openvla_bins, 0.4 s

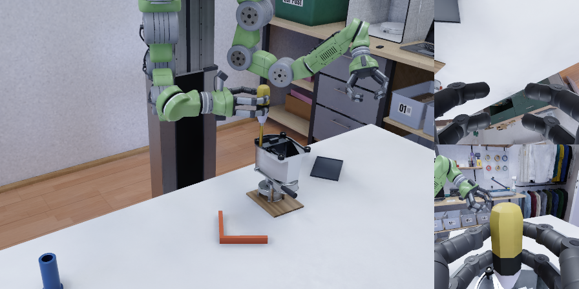R 126 -123 1361, 96 -5 26, 25 44 -86, 25, tips 18 -21 146, 18 21 145, -18 21 146, -18 -21 145. L 495 -147 1566, 7 95 -30, 97 -14 -22, 34, tips 18 25 131, 18 -25 131, -18 -25 131, -18 25 131. Base. Camera 1597, 1 -89 -45

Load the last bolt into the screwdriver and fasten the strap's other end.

128 128 128 128 128 128 21 128 128 128 128 128 128 128 128 128 128 128 128 128 128 128 128 128 128 69 128 128 128 128 128 128 128 128 128 128 128 128 128 128 128
